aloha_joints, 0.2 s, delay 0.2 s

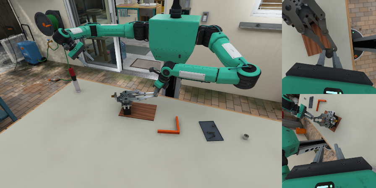R joints 81 82 -72 95 -50 100 155, 470 -453 1096, -20 61 -76, 66 -50 -57, 37. L joints 79 28 -95 122 -99 67 -14, 399 -17 909, -10 -33 -94, -96 29 0, 24. Torso joints 642. Base. Camera 1177 195 1510, -73 -31 -61, -37 93 -3
[1.386, 0.496, -1.660, 2.129, -1.724, 1.168, -0.241, 0.22, 1.416, 1.425, -1.251, 1.660, -0.868, 1.745, 2.697, 0.33, 0.642, 0.000, 0.000, 0.000]

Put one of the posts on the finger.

[1.376, 0.492, -1.668, 2.125, -1.738, 1.162, -0.240, 0.13, 1.416, 1.424, -1.251, 1.659, -0.868, 1.745, 2.696, 0.33, 0.642, 0.000, 0.000, 0.000]
